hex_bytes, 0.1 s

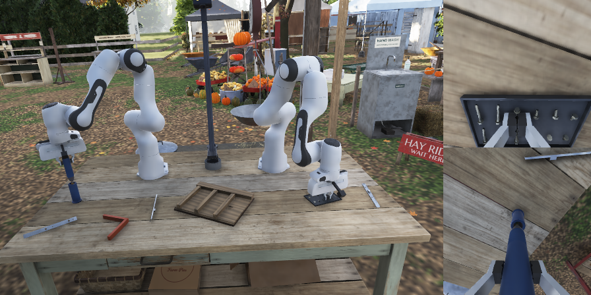R -787 573 1319, 1 100 0, -86 1 -51, 32. L 463 782 1228, 0 100 0, -95 0 -32, 2. Camera 798, -2 38 93, 100 5 0

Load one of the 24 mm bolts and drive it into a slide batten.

8048016F3800800800FF58007FF7FA800800800FFF
